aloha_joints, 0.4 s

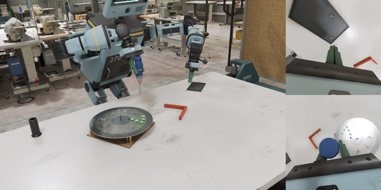R joints 135 52 -86 111 -103 85 -120, 574 -246 265, 50 0 -86, 0 -100 0, 34. L joints 131 50 -114 101 -75 61 97, 522 227 66, 0 -27 -96, 79 -59 17, 2. Torso joints 355. Base. Camera 1489 -1026 645, -69 60 -39, 67 74 -6
[2.288, 0.868, -1.996, 1.763, -1.300, 1.062, 1.689, 0.02, 2.348, 0.901, -1.505, 1.933, -1.793, 1.485, -2.102, 0.31, 0.355, 0.000, 0.000, 0.000]

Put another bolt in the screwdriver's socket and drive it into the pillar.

[2.173, 0.900, -1.820, 1.776, -1.182, 0.982, 1.030, 0.00, 2.445, 0.679, -1.493, 1.897, -1.732, 1.576, -1.927, 0.00, 0.346, 0.000, 0.000, 0.000]
